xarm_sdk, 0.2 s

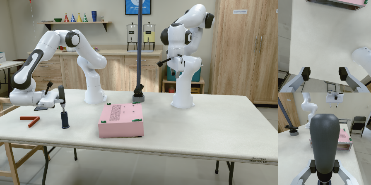R 559 -367 184, -33 94 -9, 94 33 0, 33. L 449 298 331, 0 0 -100, -94 -34 0, 60. Camera 1748 316 617, -94 -17 -29, -17 99 -1
right.set_servo_cartesian([559.0, -367.2, 183.9, -179.2, -85.0, 108.4])
right.set_gripper_position(348)
left.set_servo_cartesian([449.4, 298.5, 330.7, 179.8, 0.1, -70.1])
left.set_gripper_position(632)

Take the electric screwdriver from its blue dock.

right.set_servo_cartesian([557.8, -368.2, 228.0, -180.5, -85.1, 109.7])
right.set_gripper_position(3)
left.set_servo_cartesian([449.2, 298.6, 330.8, 179.8, 0.1, -70.1])
